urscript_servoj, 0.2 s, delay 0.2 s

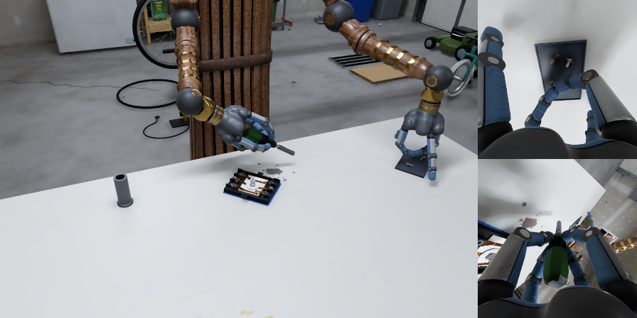R joints 18 -14 -3 90 57 -84 -89, 452 -87 108, 19 81 -55, 34 47 82, 27, tips 0 -23 178, 25 -1 178, 0 23 178, -22 0 179. L joints 18 15 -1 66 0 -81 -124, 616 407 33, 0 0 -100, 30 95 0, 0, tips 0 8 163, 128 0 171, 0 -9 163, -126 0 172. Torso joints 627. Base. Camera 1401 -571 745, -77 32 -56, 38 93 1
servoj([0.3098, -0.2439, -0.0525, 1.5785, 0.9889, -1.4613, -1.5619]) # right
rq_move(220) # right
set_thumb([0.000, -0.023, 0.178]) # right
set_index([0.025, -0.001, 0.178]) # right
set_middle([0.000, 0.023, 0.178]) # right
set_ring([-0.022, 0.000, 0.179]) # right
servoj([0.3097, 0.2667, -0.0101, 1.1444, 0.0045, -1.4100, -2.1723]) # left
rq_move(255) # left
set_thumb([0.000, 0.008, 0.163]) # left
set_index([0.128, 0.000, 0.171]) # left
set_middle([0.000, -0.009, 0.163]) # left
set_ring([-0.126, 0.000, 0.172]) # left
set_torso([0.627])
set_base([0.000, 0.000, 0.0000])

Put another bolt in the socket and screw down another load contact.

servoj([0.3097, -0.2444, -0.0524, 1.5806, 0.9877, -1.4618, -1.5603]) # right
rq_move(240) # right
set_thumb([0.001, 0.004, 0.161]) # right
set_index([-0.013, -0.001, 0.152]) # right
set_middle([0.001, -0.013, 0.154]) # right
set_ring([0.016, -0.001, 0.152]) # right
servoj([0.3113, 0.2647, -0.0101, 1.1664, 0.0046, -1.4334, -2.1740]) # left
set_thumb([0.000, 0.003, 0.159]) # left
set_index([0.123, 0.000, 0.174]) # left
set_middle([0.000, -0.002, 0.157]) # left
set_ring([-0.119, 0.000, 0.175]) # left
set_base([0.000, 0.000, 0.0001])
